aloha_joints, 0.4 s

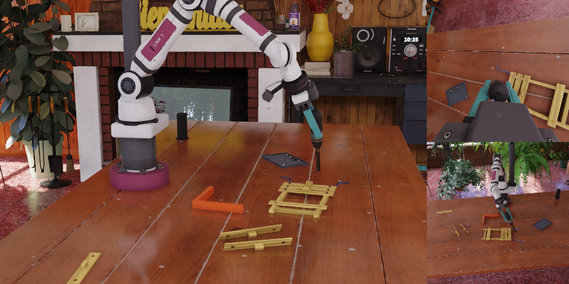R joints 12 33 94 28 50 -54, 506 2 174, 36 38 -85, 8 -92 -38, 33. Camera 556 -1611 514, -20 95 -23, 98 20 -1
[0.213, 0.572, 1.647, 0.483, 0.877, -0.945, 0.41]

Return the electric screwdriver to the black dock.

[0.040, 0.534, 1.656, 0.408, 0.885, -0.860, 0.00]
